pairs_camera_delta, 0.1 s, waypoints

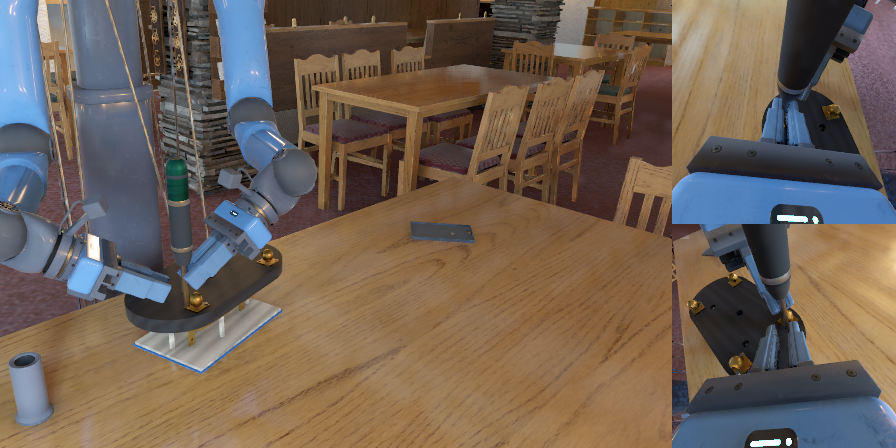R -259 92 887, 79 37 49, 36 37 -86, 17. L -213 76 900, -65 71 -27, -64 -32 70, 9. Base. Camera 573, 3 -92 -38

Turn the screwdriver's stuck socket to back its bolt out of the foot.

R: position x=-6 y=-11 z=-1 rotation rx=-0.3 ry=+5.7 rz=+1.8 grip=+10 | L: position x=-1 y=+2 z=+3 rotation rx=-0.1 ry=+0.5 rz=-0.7 grip=-9 | base forward=+0 left=+0 turn_left=+0.0
